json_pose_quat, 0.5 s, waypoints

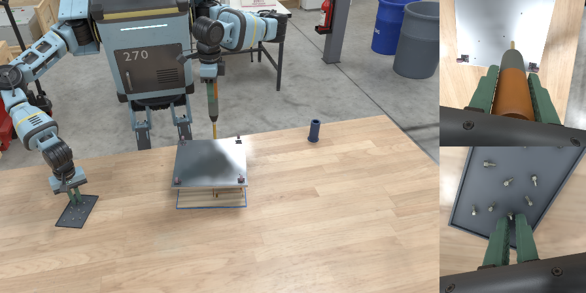R 490 -330 15, 1 0 -100, 35 -94 0, 9. L 479 189 364, 0 0 -100, -96 29 0, 34. Base. Camera 1445 56 927, -77 12 -62, 18 98 -4
{"right": {"position": [0.490, -0.330, 0.015], "rotation": [0.001, 0.984, 0.179, 0.003], "gripper": 0.009}, "left": {"position": [0.479, 0.189, 0.364], "rotation": [0.001, 0.598, -0.802, 0.000], "gripper": 0.034}, "base": [0.000, 0.000, 0.000]}

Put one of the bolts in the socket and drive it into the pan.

{"right": {"position": [0.490, -0.331, 0.017], "rotation": [0.001, 0.983, 0.182, 0.003], "gripper": 0.000}, "left": {"position": [0.479, 0.189, 0.365], "rotation": [0.000, 0.598, -0.802, 0.000], "gripper": 0.001}}
